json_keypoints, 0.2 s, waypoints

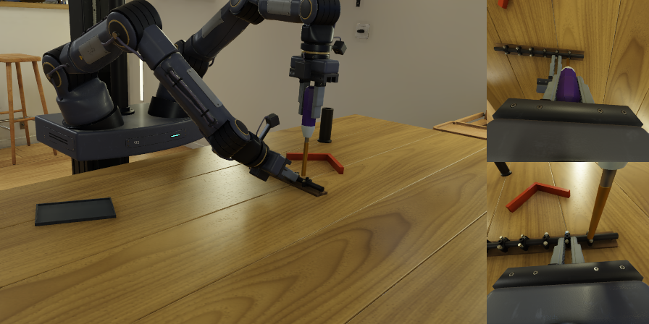R 602 83 24, 14 84 -53, 99 -16 0, 11. L 643 82 192, -1 -1 -100, 99 -17 -1, 31. Base. Camera 1265 -798 397, -65 70 -30, 72 69 5
{"right": {"points": [586.1, -17.4, 87.1, 587.1, 85.6, 23.7, 617.6, 80.7, 23.6]}, "left": {"points": [644.4, 83.3, 312.0, 668.7, 78.3, 191.8, 618.1, 86.7, 192.2]}, "base": [0.0, 0.0, 0.000]}

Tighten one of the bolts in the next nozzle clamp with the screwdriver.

{"right": {"points": [585.0, -17.3, 85.1, 587.9, 85.6, 21.7, 616.4, 80.8, 21.8]}, "left": {"points": [622.9, 91.0, 322.0, 632.2, 88.2, 202.0, 612.5, 91.7, 202.0]}, "base": [-0.5, -0.6, 0.000]}
